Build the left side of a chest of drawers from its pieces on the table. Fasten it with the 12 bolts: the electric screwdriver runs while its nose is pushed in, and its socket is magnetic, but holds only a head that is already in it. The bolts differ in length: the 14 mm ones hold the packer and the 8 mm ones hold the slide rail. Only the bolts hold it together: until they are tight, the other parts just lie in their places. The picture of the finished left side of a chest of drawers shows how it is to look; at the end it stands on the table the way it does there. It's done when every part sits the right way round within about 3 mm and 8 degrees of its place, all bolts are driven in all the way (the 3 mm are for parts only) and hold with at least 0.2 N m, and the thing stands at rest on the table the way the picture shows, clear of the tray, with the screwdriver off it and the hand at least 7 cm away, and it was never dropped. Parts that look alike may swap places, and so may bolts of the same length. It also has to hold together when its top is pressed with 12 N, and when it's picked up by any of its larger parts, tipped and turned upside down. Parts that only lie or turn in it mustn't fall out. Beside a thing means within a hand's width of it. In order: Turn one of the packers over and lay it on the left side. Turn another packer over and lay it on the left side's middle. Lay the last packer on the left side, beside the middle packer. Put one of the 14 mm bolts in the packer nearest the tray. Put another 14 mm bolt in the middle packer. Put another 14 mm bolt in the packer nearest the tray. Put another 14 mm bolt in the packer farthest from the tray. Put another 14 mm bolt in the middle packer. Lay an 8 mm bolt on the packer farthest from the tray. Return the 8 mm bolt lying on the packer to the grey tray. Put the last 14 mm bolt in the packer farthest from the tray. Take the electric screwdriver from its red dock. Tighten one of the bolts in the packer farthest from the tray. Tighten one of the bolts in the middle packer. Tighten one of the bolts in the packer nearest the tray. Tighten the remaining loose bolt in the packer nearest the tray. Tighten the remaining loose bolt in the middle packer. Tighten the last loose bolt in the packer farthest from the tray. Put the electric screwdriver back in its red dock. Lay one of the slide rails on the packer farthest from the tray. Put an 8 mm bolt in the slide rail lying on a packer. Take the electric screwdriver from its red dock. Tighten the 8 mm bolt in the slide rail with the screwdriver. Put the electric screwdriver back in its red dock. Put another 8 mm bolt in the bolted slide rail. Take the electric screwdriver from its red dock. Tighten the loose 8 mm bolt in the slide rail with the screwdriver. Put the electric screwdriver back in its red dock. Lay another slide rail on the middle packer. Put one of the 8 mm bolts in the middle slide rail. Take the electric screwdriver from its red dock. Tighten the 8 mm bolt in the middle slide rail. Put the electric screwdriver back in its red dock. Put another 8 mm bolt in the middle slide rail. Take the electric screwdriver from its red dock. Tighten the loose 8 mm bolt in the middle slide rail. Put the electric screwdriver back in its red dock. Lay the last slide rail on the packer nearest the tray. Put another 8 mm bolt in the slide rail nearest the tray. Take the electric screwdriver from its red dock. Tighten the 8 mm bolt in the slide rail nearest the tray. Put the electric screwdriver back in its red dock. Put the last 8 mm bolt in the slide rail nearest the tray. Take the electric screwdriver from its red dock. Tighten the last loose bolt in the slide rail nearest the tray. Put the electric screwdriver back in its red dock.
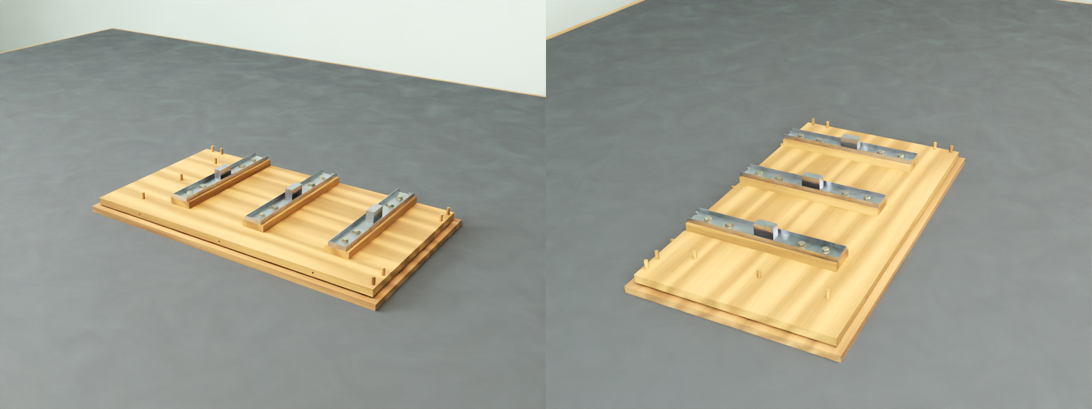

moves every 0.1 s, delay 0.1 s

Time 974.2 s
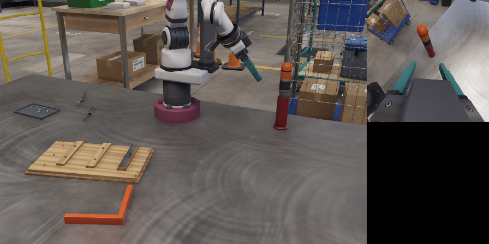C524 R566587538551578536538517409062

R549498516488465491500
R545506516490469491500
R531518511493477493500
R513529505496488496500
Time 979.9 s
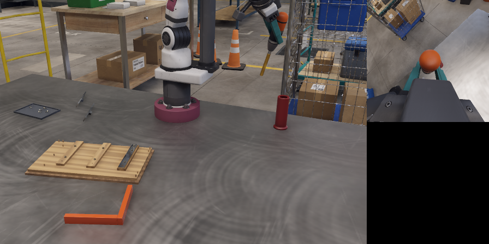C524 R570563543543578545519541411034

R468501489519534521500
R470503488519534520500
R471505489519534521500
R471505489518534521500
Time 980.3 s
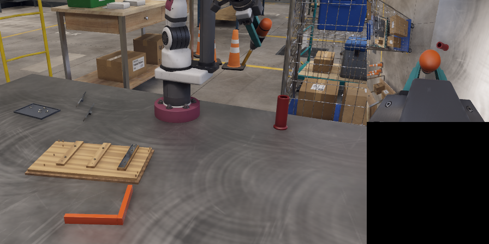C524 R555564537543578545455562436034

R471505489518534521500
R472505490519534520500
R473505490519534520500
R473505491518534521500
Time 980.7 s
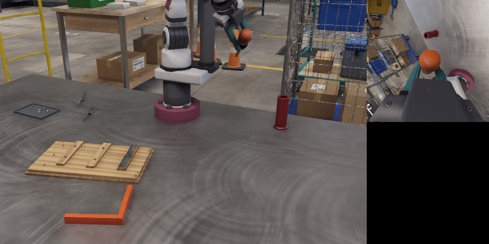C524 R544566533543578545420556480034

R473506491518534521500
R474506491519534520500
R474506490519535520500
R473506491519535521500
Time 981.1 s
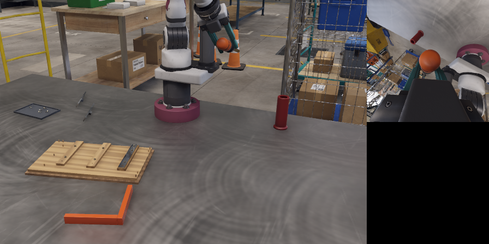C524 R531569529543578545413523543034

R473506492519534521500
R474505492518534520500
R475505491518534520500
R475505491519534521500
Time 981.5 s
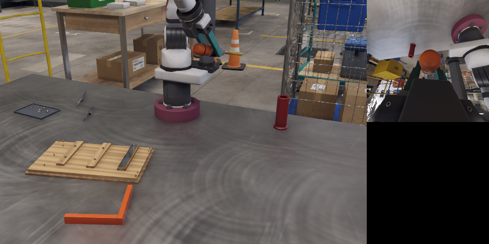C524 R521571526543579545440488579034

R474504491519534521500
R473504490518534520500
R473504490518534520500
R472505490519535521500
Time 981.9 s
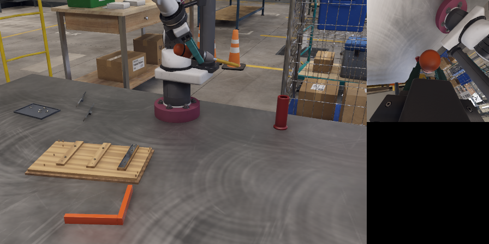C524 R509573521542579545500450587034

R472505490518534521500
R473504489518534520500
R473504489518534520500
R472505489519535520500
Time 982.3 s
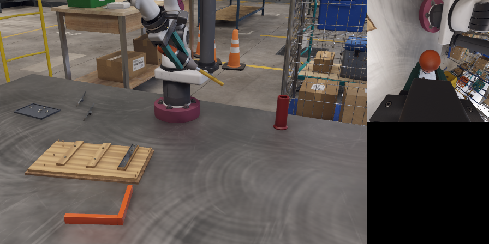C524 R498574517542579545550439561034

R472507488518534520500
R472509488518534520500
R470510488518534521500
R469510488518534521500
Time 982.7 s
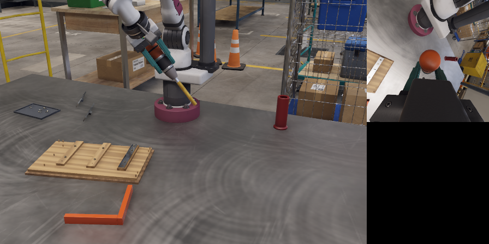C524 R484578512541579545588453502034

R468513488518535520500
R468518487518535520500
R470524488517532519500
R477530490514527516500
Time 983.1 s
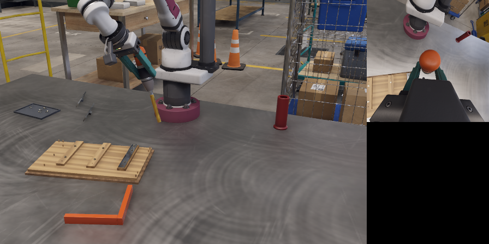C524 R473584507542579546586481453034

R484531493510519512500
R492524497505509506500
R497515500501503502500
R498510501
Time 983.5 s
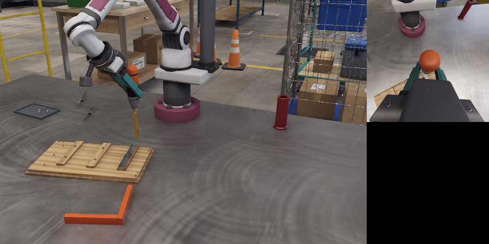C524 R467595505541578546575500434034

R498505500
hold
R500500500
hold
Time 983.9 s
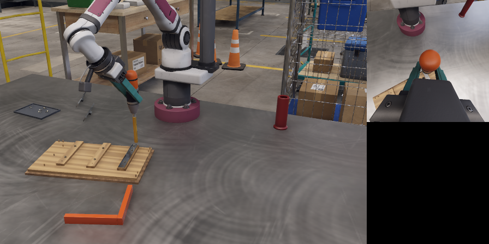C524 R467597505541579546574500433034

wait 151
R499500503497500500500
R498501507492500501500
R498501510489500502500
R499502512489500502500
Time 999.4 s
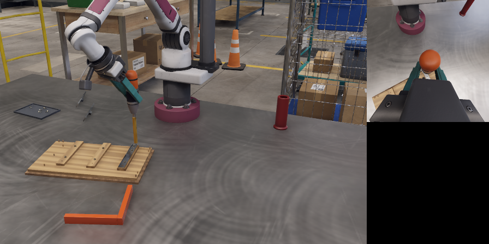C524 R466598508540584537575494434034

R499502511491500501500
R500502509493500500500
R499501506495500501500
R499499504496500501500
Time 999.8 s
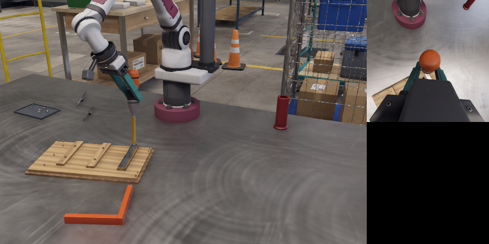C524 R466600512539588527574487435034

R499499502
hold
hold
hold
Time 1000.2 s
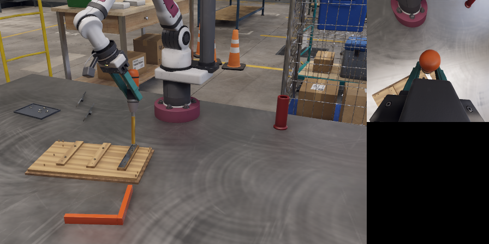C524 R465600512538589526575486435034

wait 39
R501500500
hold
R500500500
R499500500499500500500
R499500501
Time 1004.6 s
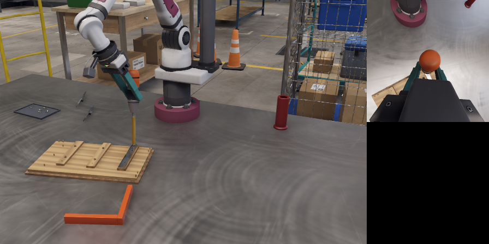C524 R466600512538589525575486435034

R500500501
hold
hold
hold
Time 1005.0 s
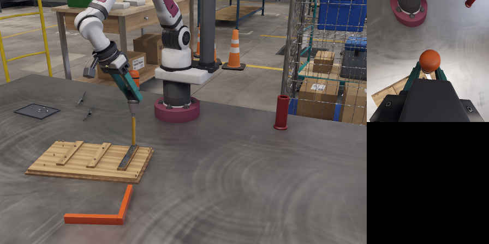C524 R466600512538589525575486435034

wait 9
R500499500500500501500
R502500500500500502500
hold
hold
hold
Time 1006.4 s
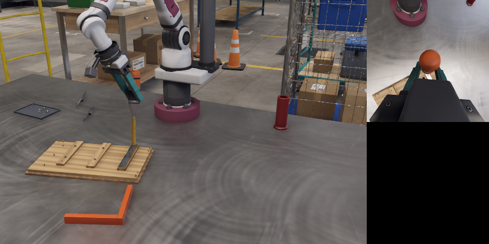C524 R466600512537590525575487435034

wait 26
R501500500
hold
hold
R500498500499500500500
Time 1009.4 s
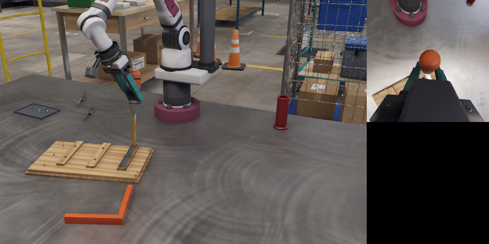C524 R467601512537590525575487435034

hold
R500499500500500500500
hold
hold
